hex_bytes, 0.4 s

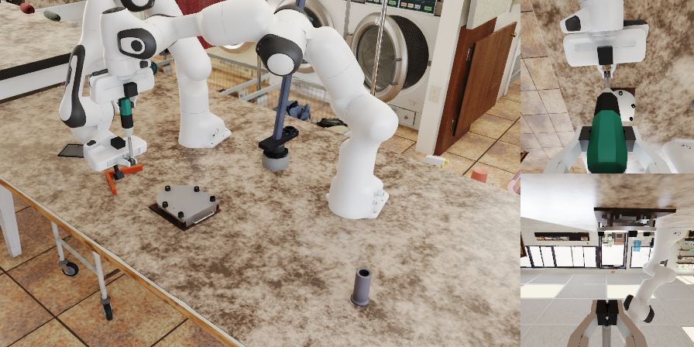R -407 803 1434, 76 15 -64, 64 0 77, 2. L -399 604 1426, -1 100 1, 70 0 72, 33. Camera 924, 1 51 86, 100 -2 0

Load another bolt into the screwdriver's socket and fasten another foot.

7F58007FE800800800F2C80680387C800800800FFF
